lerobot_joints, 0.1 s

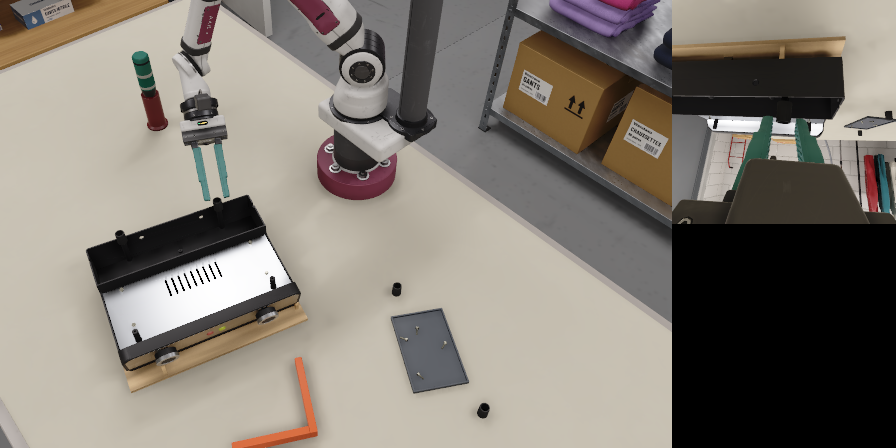R joints 43 35 126 42 70 3, 315 -48 115, 35 70 -62, -89 45 0, 24. Camera 692 694 970, -44 -48 -76, -75 66 1
{"j1.pos": 43.5, "j2.pos": 34.6, "j3.pos": 126.0, "j4.pos": 41.8, "j5.pos": 69.6, "j6.pos": 2.6, "grip.pos": 29}

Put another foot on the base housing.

{"j1.pos": 33.8, "j2.pos": 32.7, "j3.pos": 121.4, "j4.pos": 37.3, "j5.pos": 69.2, "j6.pos": 10.1, "grip.pos": 30}
